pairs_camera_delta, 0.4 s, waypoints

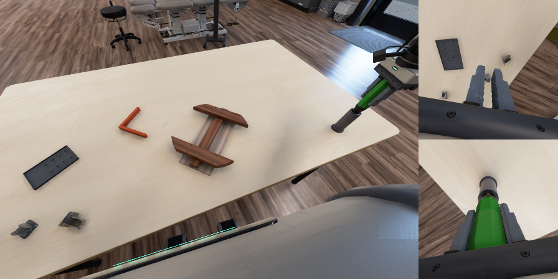R 555 -142 513, 0 57 82, 2 -82 57, 33. L -381 -68 233, 0 57 82, 58 66 -47, 12. Base. Head -15 55. Camera 505, 0 -57 -82

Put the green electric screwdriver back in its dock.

R: position x=+0 y=+5 z=+7 rotation rx=+0.1 ry=+0.0 rz=+0.0 grip=-33 | L: position x=+0 y=+0 z=+0 rotation rx=+0.6 ry=-0.1 rz=-0.2 | base forward=-1 left=+0 turn_left=+0.0 | head pan=+0.1 tilt=+0.0
